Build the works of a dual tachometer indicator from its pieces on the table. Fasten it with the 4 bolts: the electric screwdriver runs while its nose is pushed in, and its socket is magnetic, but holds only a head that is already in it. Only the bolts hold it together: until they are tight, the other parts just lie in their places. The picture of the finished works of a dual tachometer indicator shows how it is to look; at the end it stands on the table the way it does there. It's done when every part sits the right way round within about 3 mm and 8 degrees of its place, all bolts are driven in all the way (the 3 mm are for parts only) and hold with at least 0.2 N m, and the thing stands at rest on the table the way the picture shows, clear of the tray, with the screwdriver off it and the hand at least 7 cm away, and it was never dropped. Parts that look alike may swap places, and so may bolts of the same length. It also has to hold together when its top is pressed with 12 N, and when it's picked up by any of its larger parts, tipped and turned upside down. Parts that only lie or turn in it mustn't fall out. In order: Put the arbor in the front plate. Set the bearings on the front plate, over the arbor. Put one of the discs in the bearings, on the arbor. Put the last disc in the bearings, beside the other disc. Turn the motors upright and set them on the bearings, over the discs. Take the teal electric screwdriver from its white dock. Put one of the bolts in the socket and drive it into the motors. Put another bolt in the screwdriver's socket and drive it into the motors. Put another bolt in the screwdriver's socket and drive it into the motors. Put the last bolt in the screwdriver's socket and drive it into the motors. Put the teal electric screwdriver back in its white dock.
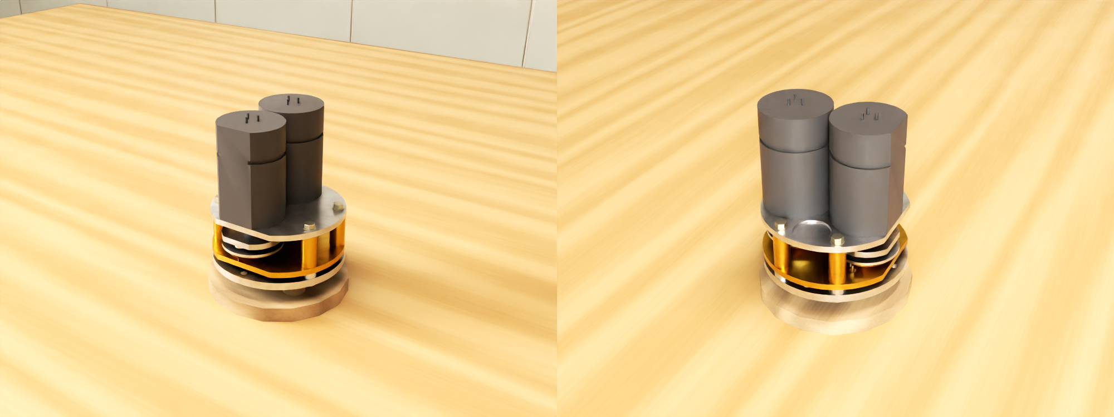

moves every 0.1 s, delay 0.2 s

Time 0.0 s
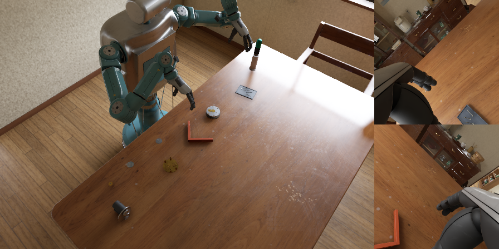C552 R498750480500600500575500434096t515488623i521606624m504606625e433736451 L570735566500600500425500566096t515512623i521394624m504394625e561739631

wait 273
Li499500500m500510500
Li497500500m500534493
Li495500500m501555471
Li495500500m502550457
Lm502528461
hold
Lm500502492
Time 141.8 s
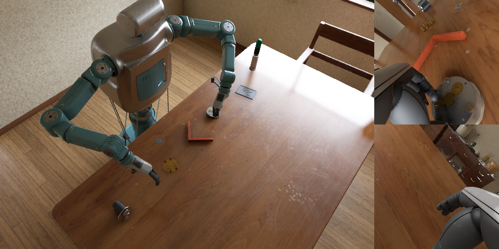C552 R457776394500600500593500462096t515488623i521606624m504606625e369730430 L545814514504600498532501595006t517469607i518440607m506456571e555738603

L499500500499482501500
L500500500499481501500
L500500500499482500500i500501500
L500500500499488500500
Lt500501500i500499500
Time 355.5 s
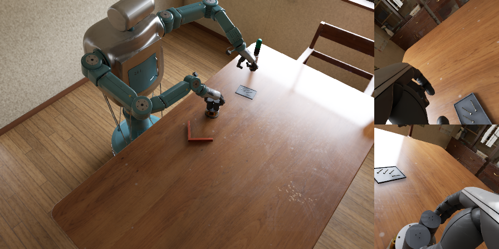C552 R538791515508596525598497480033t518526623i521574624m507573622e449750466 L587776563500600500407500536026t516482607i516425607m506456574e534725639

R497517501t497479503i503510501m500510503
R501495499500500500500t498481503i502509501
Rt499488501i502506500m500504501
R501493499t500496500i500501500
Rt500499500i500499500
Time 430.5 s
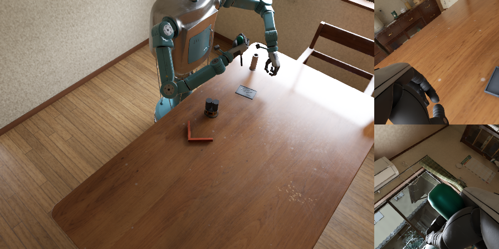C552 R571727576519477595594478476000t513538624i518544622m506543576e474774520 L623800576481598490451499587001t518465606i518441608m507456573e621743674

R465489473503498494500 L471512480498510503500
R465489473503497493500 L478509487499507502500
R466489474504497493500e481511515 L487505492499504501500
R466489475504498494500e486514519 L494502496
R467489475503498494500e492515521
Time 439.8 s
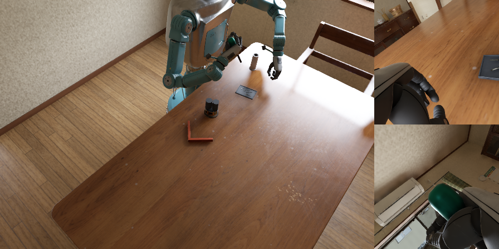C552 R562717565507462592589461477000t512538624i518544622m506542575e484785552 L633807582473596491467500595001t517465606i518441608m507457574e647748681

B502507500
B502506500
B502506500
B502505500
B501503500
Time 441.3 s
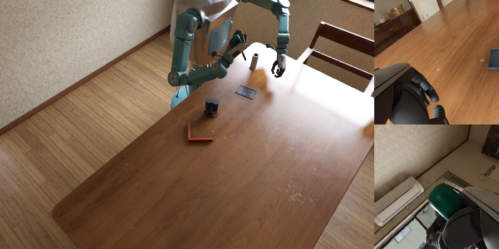C552 R569716570507462592589461477000t512538624i518544622m506542575e490785557 L639807586473596491468500595001t517465606i518441608m507457574e653748685

B503509500
B503510500
B503510500
B503510500
B503510500
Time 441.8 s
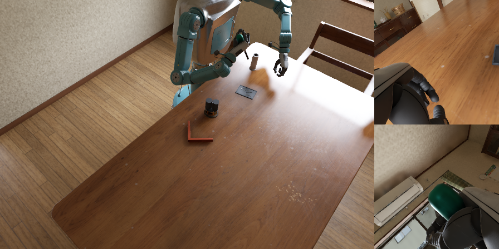C552 R573717572507462592589462477000t512538624i518544622m506542575e494785559 L643807589473596491468500595001t517465606i518441608m507457574e658748688

B503510500
B503509500
B502509500
B502508500
B502508500
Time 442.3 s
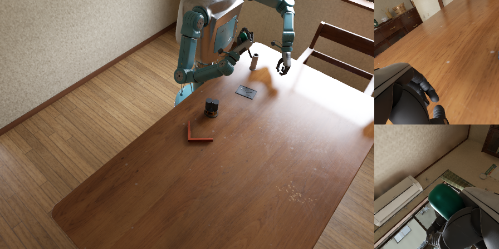C552 R578717575507462592589462477000t512538624i518544622m506542575e499785562 L648807592473596491468500595001t517465606i518441608m507457574e662748691

B502507500
B502506500
B502504500
B501503500
B501502500
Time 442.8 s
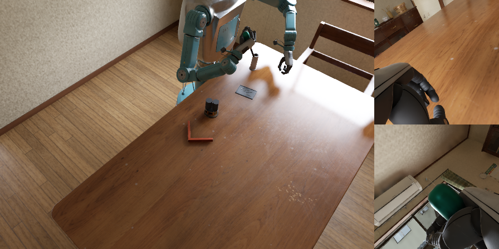C552 R581717577507462592589461477000t512538624i518544622m506542575e502785564 L651807594473596491468500595001t517465606i518441608m507457574e665748693

hold
B500502500
B501504500
B502507499
B502507500
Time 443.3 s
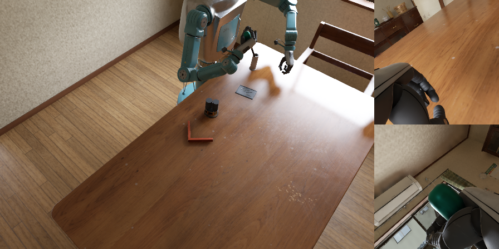C552 R582717578507461592589461477000t512538624i518544622m506542575e503785565 L652807594473596491468500595001t517465606i518441608m507457574e666748693

B501506500
hold
hold
hold
hold
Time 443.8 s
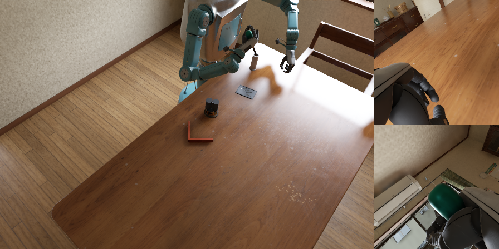C552 R584716580507462592589461477000t512538624i518544622m506542575e505785566 L655807596473596491468500595001t517465606i518441608m507457574e669748695

hold
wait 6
R500500500500500500500
hold
hold
hold
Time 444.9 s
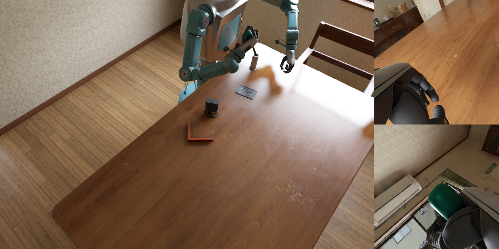C552 R584717579507461592589462477000t512538624i518544622m506542575e505786567 L655807596473596491468500595001t517465606i518441608m507457574e668748695

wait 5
R500499500 L499500499
R500498496 L496500497500501500500
R501496489 L490500493500502500500
R503494480e515499494 L482499486501503500500
R505492473 L475499480501505500500
R505490466 L469499476501506500500
R502489462 L465499473500507500500
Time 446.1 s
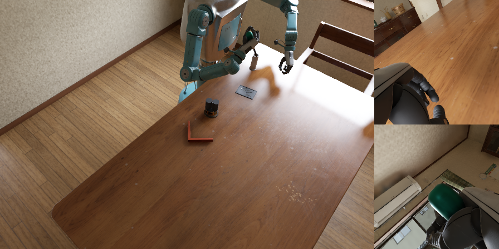C552 R585715574507461592589462477000t512538624i518544622m506542575e510785564 L649806592473596492471499596001t517465606i518441608m507457574e668749688

R496490463e517491487 L463499471500507500500
R489492466 L463500470501507500500
R480495471e503495494 L462501471501507500500e486501462
R472496474e499497497 L462502472501507500500
R467498476e498499499 L463504472500507500500
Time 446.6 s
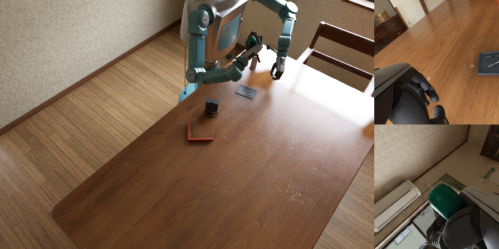C552 R583711555507461592589462477000t512538624i518544622m506542575e515780558 L631807577472596497483498599001t517465606i518441608m507457574e662751670

R465499478e498500499 L465508473500507501500
R464501480499499500500 L469511476500506501500
R463502482e495498498 L475510480500505500500
R462504483e495499500 L482508486500504500500
R462505485 L488505491
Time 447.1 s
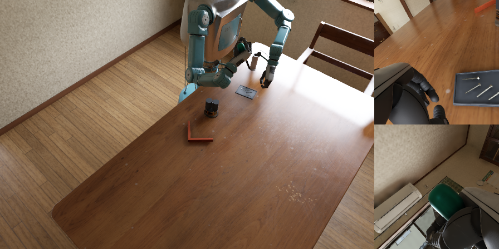C552 R567710544507461592590462477000t512538624i518544622m506542575e513780557 L615810565471596502494497600001t517465606i518441608m507457574e653753656

R465506487 L495502495
R470505490
R479503493 L500500500
R487502496
hold
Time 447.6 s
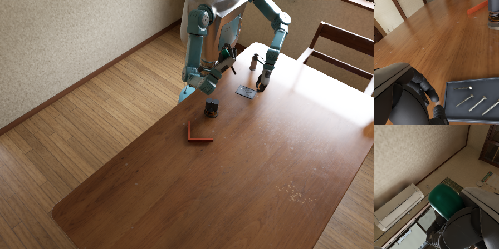C552 R548713536507461592590462477000t512538624i518544622m506542575e506779557 L609812560471596503498496600001t517465606i518441608m507457574e649754650

hold
hold
R500499500
hold
hold
hold
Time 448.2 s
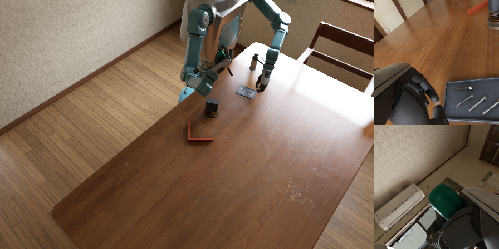C552 R545714535506461592590462478000t512538624i518544622m506542575e506779557 L609812560471596503498497600001t517465606i518441608m507457574e649754651

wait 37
L499500500
L495502500
L490505499
L485508499
L482510499499501499500
L481510499
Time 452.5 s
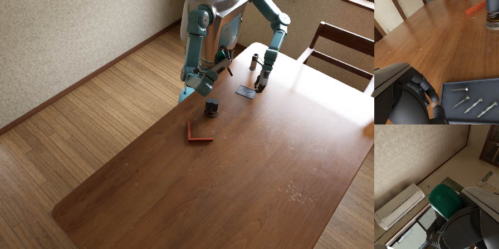C552 R545714535506462592590462478000t512538624i518544622m506542575e506779557 L605814560471596503498496600001t517465606i518441608m507457574e647756649

L484510499
L489510500
L494508500
L498506500
L500504500
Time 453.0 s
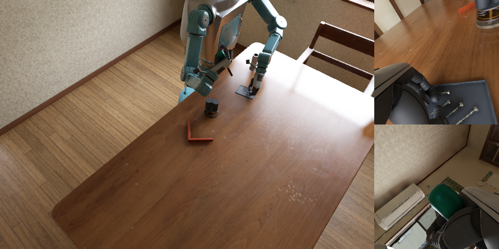C552 R545714535506462592590462478000t512538624i518544622m506542575e506779557 L598819559472596502499497600001t517465606i518441608m507457574e642759648

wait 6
Li500499501
hold
L500504501
L500505501
L500505501
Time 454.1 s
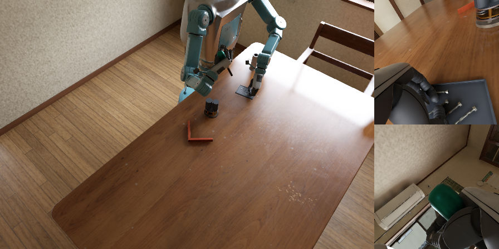C552 R545714535506462592590462478000t512538624i518544622m506542575e506779557 L598819559472596501499498600001t517465607i518441608m507457574e642760648

hold
L500504501501500500500
hold
Lt500497499i500502499m500500499
Lt501494497i501505497m500500497
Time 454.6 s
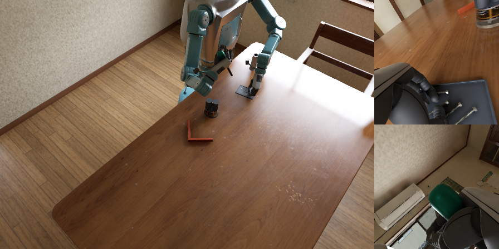C552 R545714535506462592590462478000t512538624i518544622m506542575e506779557 L598819559471596501499499600001t517465606i519441608m507457574e642760648

Lt501491495i501508496
L501504502t501493496m500500497
Lt500496499i500503500m500500497
L500503501t500498500i500501502m500500497
L500504501m500500497
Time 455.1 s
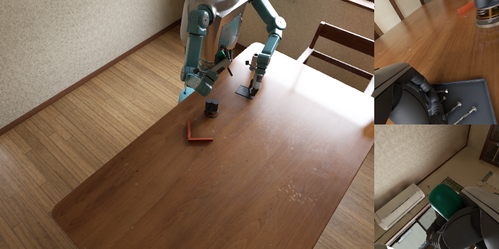C552 R545714535506462592590462478000t512538624i518544622m506542575e506779557 L598820559471596501499498600000t518459603i520447604m507457571e642760648

Lt500497499i500502501m500500497
Lt500495498i500503500m500500497
L500504501m500500497
Lt501494498i501504500m500500497
Lm500499498
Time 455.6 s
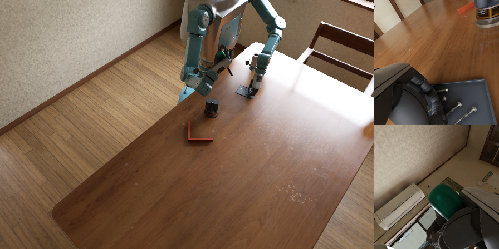C552 R545714535506462592590462478000t512538624i518544622m506542575e506779557 L598820559471596501498498600000t518459604i520448604m507456566e642760648

Lm500499498
Li500504499m500499499
Lt500493497
hold
hold
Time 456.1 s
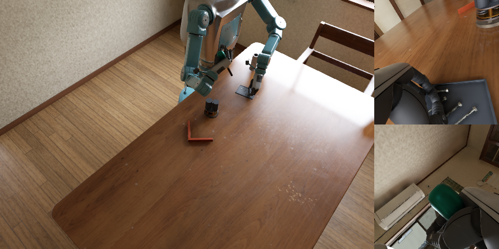C552 R545714535506462592590462478000t512538624i518544622m506542575e506779557 L598820559471596501499498600000t518459605i520448605m507455563e642760648

hold
Le475540515
L501504502t501494497
L502503503t501496498i501503499
L502501501t500497499i500502500
L500497501
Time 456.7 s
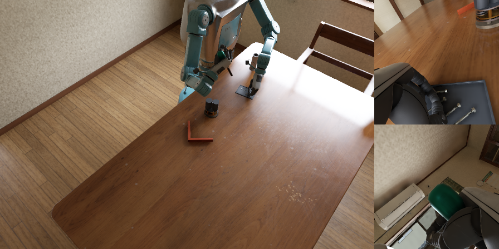C552 R545714535506462592590462478000t512538624i518544622m506542575e506779557 L598819559471596501499498600000t518459605i520448605m507455563e636769651

L500493501t500498499i500501500
L500490500t500498499
L500489500i500501500m500500501
R500500500500500500500 L500503500
hold
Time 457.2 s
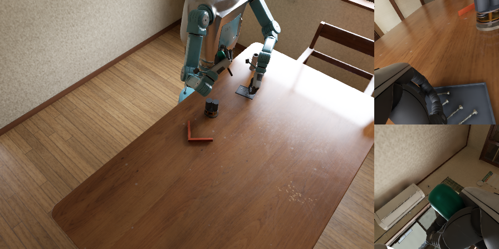C552 R545714535506462592590462478000t512538624i518544622m506542575e506779557 L598816559471596502498498600000t518459605i519447606m507455563e637769651

Lm500500501
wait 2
Lt500498500
Lt500499500m500500501
Lt500501500i500499500m500501503
Lt500504500i499496501m500502505
Lt500506501i499494501m499501508
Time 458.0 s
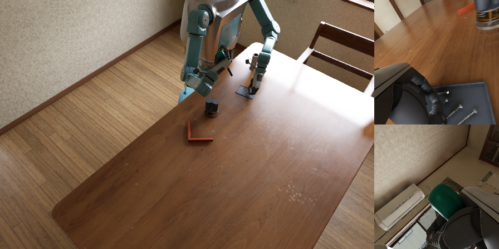C552 R545714535506461592590462478000t512538624i518544622m506542575e506779557 L598818559471596502499498600000t517459606i519447607m507456565e636769651

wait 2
Lt500501500m500500502
Lm500500502
L500499500
L500497500
L500495500
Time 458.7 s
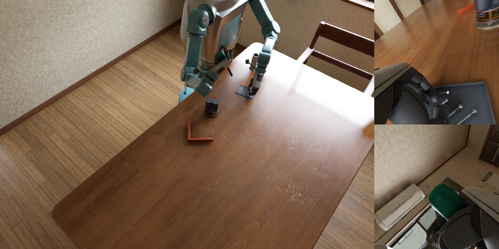C552 R545714535506461592590462478000t512538624i518544622m506542575e506779557 L598818559471596502498498600001t517465606i518441608m506457574e636769651

L500493500
L500493500
L500493500
L500494501
hold
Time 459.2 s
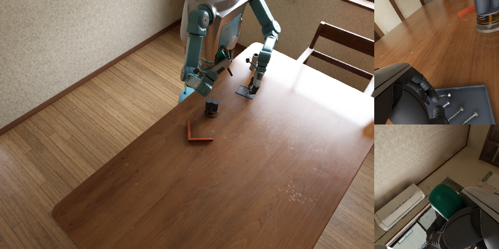C552 R545714535506461592590462478000t512538624i518544622m506542575e506779557 L598815559471596502498498600001t517465606i518441608m506457574e637768651

hold
hold
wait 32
B498500500
B497500500
B495500500
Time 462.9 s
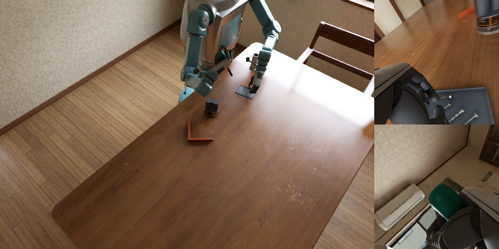C552 R545714535506461592590462478000t512538624i518544622m506542575e506779557 L598814559471596502499498600001t517465606i518441608m506457574e637768651

B494500500
B493500500
L500500500 B493500500
B492500501
B491500501
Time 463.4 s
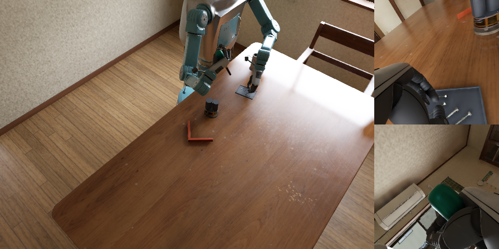C552 R543714537506461592590462478000t512538624i518544622m506542575e503779560 L596814561471596502499498600001t517465606i518441608m506457574e635768654

B490501500
B490501500
B490500500
B490500500
B489500500
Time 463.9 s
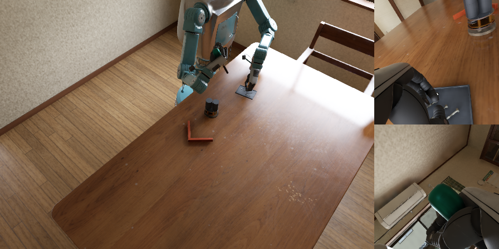C552 R540714541506461592590462478000t512538624i518544622m506542575e499779563 L592814565471596502498498600001t517465606i518441608m506457574e631768657

B490500501
B490500501
B491500500
B491500500
B492500500
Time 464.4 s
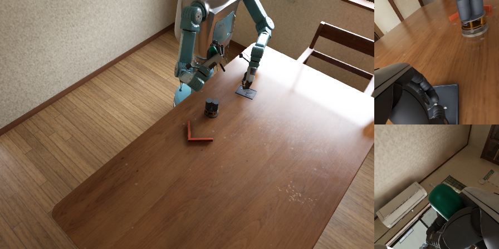C552 R536714544506461592590462478000t512538624i518544622m506542575e495779567 L588814569471596502498498600001t517465606i518441608m506457574e627768661

B493501500
B494501500
B495500500
B497500500
B498500500
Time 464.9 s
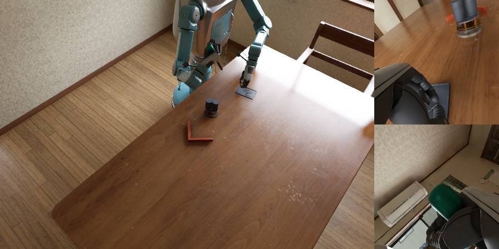C552 R533714547506461592590462478000t512538624i518544622m506542575e493779569 L586814572471596502498498600001t517465606i518441608m506457574e624768664

hold
hold
B498500500
B496500501
B494500501
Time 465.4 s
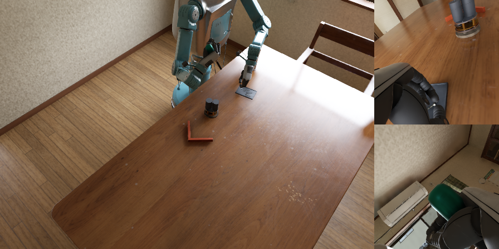C552 R532714547506461592590462478000t512538624i518544622m506542575e492779570 L585814572471596502498498600001t517465606i518441608m506457574e624768664

B492500500
B491500500
B491500500
B490500500
B490500500
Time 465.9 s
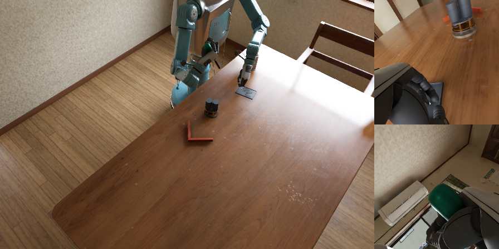C552 R529714550506461592590462478000t512538624i518544622m506542575e489779573 L582814575471596502498498600001t517465606i518441608m506457574e621768667

B490500501
B491501501
B492501500
B493500500
B495500500
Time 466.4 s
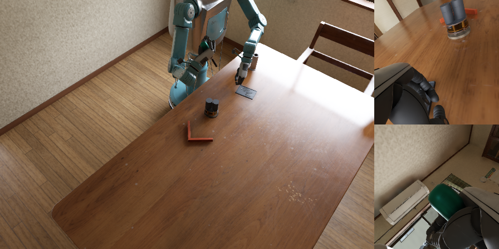C552 R526714554506461592590462478000t512538624i518544622m506542575e486779576 L578814578471596502498498600001t517465606i518441608m506457574e617768671

B496500500
hold
hold
hold
hold
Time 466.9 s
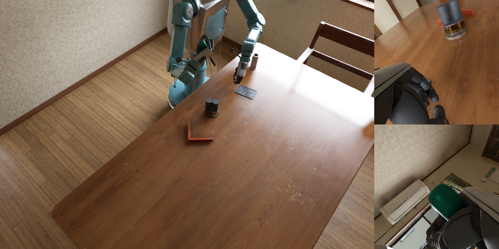C552 R524714555506461592590462478000t512538624i518544622m506542575e484779577 L577814580471596501498498600001t517465606i518441608m506457574e616768672

hold
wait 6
R500500500500500500500
hold
hold
hold
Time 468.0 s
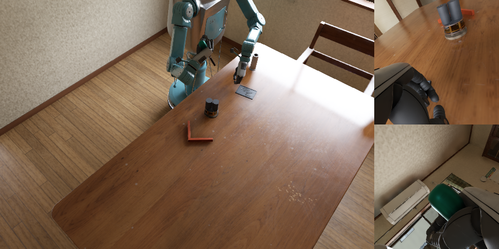C552 R524714555506461592590462478000t512538624i518544622m506542575e484779577 L577814580471596502498498600001t517465606i518441608m506457574e616768672

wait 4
L501500500
R503497499 L504498498
R507495496e512497494 L509496495499499500500
R512491491e521494489 L516494491498499500500
R517487487499500500500 L524494488498498500500
R519486485 L532495486497497500500
